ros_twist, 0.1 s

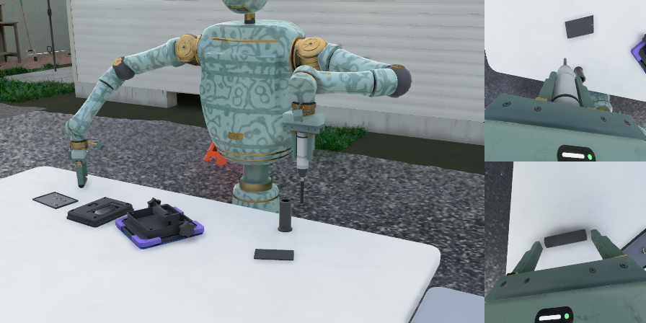R 257 -642 31, 0 0 -100, 81 58 0, 95. L 349 343 285, 0 0 -100, 0 -100 0, 34. Base. Camera 1796 974 742, -83 -48 -29, -50 87 -1

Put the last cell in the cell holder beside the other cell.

right_twist: {linear: {x: 0.000, y: 0.000, z: 0.000}, angular: {x: 0.00, y: 0.00, z: 0.00}}
right_gripper: {position: 0.095}
left_twist: {linear: {x: 0.000, y: 0.000, z: 0.000}, angular: {x: 0.00, y: 0.00, z: 0.00}}
left_gripper: {position: 0.000}
cmd_vel: {linear: {x: 0.000, y: 0.000}, angular: {z: 0.00}}
